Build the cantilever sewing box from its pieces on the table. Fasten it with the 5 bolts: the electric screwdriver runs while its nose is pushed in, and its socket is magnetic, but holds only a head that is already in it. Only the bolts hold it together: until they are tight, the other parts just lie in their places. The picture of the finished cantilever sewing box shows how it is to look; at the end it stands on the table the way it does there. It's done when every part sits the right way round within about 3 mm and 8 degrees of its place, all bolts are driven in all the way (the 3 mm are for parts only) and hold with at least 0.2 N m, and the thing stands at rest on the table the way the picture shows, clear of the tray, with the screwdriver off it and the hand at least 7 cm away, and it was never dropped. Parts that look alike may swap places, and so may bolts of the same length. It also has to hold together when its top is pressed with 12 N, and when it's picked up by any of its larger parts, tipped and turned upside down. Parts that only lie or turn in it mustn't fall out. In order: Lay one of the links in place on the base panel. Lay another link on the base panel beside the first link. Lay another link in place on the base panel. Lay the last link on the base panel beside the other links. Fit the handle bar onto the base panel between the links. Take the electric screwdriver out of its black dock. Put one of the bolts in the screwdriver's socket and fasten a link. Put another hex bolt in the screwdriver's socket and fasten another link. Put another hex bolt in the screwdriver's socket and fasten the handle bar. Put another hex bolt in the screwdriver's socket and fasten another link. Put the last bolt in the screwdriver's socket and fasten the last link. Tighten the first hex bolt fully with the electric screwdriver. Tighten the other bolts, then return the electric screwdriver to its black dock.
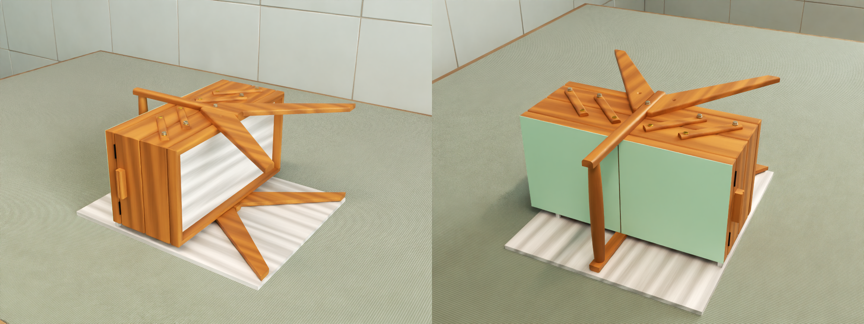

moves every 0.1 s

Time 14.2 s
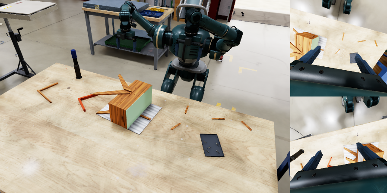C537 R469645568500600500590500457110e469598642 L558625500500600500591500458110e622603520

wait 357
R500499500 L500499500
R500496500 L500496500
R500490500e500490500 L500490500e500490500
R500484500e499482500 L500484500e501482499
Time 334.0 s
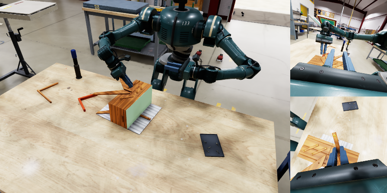C537 R482654473555583490501488401010e442621552 L526623475409500542542501591026e641634487

R484513491501494517500
R484511491501494517500
R483511492501494517500
R483512492501495517500
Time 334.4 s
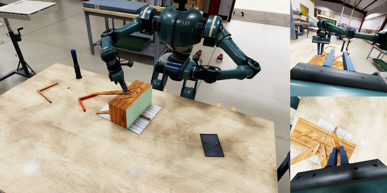C537 R474659469532595496513491401010e447616546 L526623475409500542542501591026e641634487

R483512492501495517500
R483512493502494517500
R483514493502494517500
R483517493501495516500
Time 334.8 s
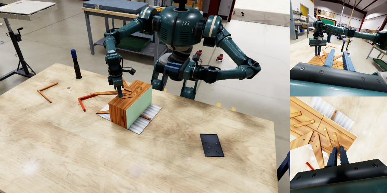C537 R467665465507600500523498403010e452613540 L526623475409500542542501591026e641634487

R488518495500497511500
R495518498
R499513500
R500505501500500500500
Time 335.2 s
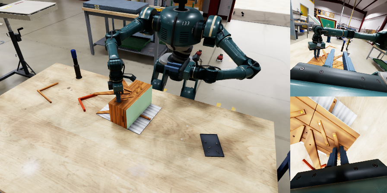C537 R465672465500600500525500403010e454615539 L526623475409500542542501591026e641634487

hold
hold
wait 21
R501500500
R502502500
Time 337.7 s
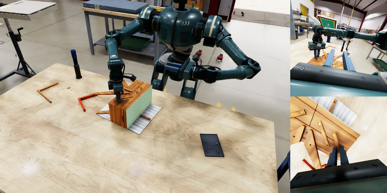C537 R465672465500600500525500403010e454615539 L526623475409500542542501591026e641634487

R503504501
R502504501
R501503500
R501502500
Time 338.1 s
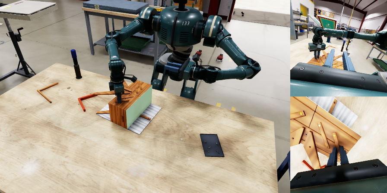C537 R466673465500600500525500403010e454616539 L526623475409500542542501591026e641634487

R501502501
hold
R500501501
R500502500
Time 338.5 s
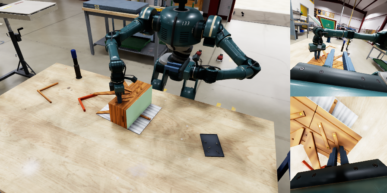C537 R466674465500600500525500403010e454616539 L526623475409500542542501591026e641634487

R500502499
R501502499
R501502500
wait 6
R500502500
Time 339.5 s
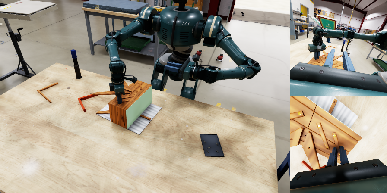C537 R466674465500600500525500403010e454617539 L526623475409500542542501591026e641634487

R499502500
R499502499 L500500499
R500502499
R501502500
hold
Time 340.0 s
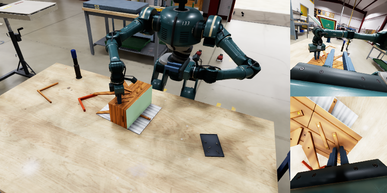C537 R466675465500600500525500403010e455617539 L526623475409500542542501591026e641634487

R501502501
hold
R500502502501500499500
hold
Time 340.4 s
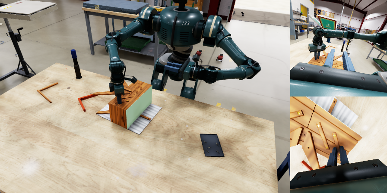C537 R466675465501600500525500403010e454617539 L526623475409500542542501591026e641634487

hold
R499503500
hold
R500503500500500500500
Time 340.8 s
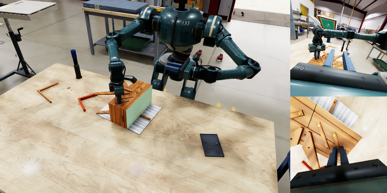C537 R466675465501600500525500403010e455617539 L527623475409500542542501591026e641634487

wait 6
R500502500
hold
hold
R500502500500500500515
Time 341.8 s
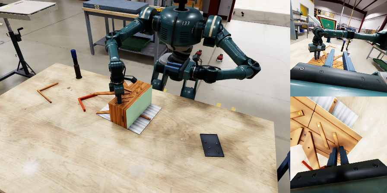C537 R466675465501600500525500403010e454617539 L526623475409500542542501591026e641634487

R500502500500500500508
hold
hold
R500498501
R499490502
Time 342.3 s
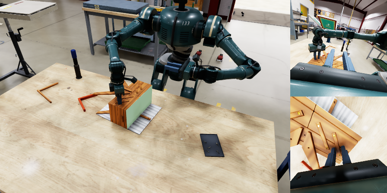C537 R466675465501600500525500403018e454617539 L526623475409500542542501591026e641634487

R499481501
R500479500
R501484499
hold
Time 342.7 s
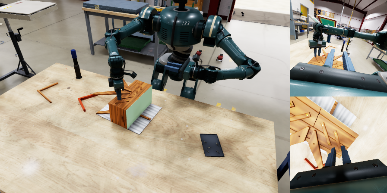C537 R466667465501600500525500403018e454613539 L526623475409500542542501591026e641634487

R500499500
hold
hold
R500500500
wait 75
B500499500
B500496500
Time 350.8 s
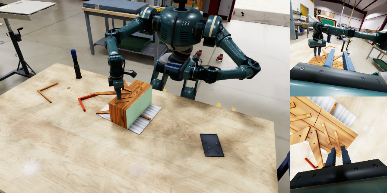C537 R466666465501600500525500403018e454613539 L526623475409500542542501591026e641634487

B499493500
B499489500
B498486500
B498483500
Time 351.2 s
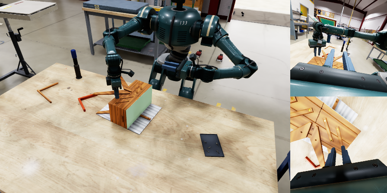C537 R462666468501600500525500403018e450613541 L522623477409500542542501591026e637634489

B498481500
B498478500
B497475500
B497473500
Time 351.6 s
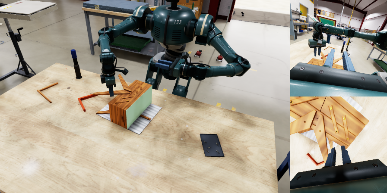C537 R453666473501600500525500403018e441613546 L514623482409500542542501591026e629634494

B497471500
B496468500
B496466500
B496465500
